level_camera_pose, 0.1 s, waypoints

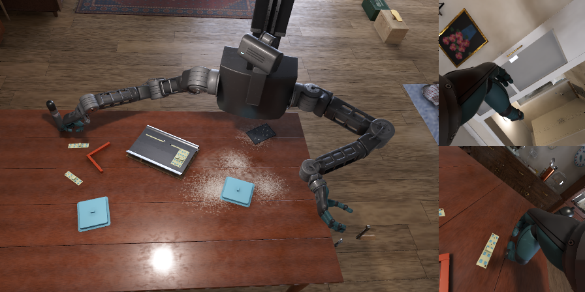R -629 1333 1036, -5 100 0, -100 -5 -6, 7, tips 18 31 107, 18 63 108, 6 44 74, -10 40 66. L 546 1072 488, 83 0 -55, 55 0 83, 75, tips 15 -2 125, 21 -92 126, 4 -92 125, -12 -92 122. Base. Camera 1419, 6 80 59, 100 -8 0
R343833509495600500400495494007t500500500i500500500m500500500r500500500 L636768372583500445555500583075t500500500i500500500m500500500r500500500 B500500500

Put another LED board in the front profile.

R342841509495600500400495495007t500500499r500500501 L636768372583501445555501583075
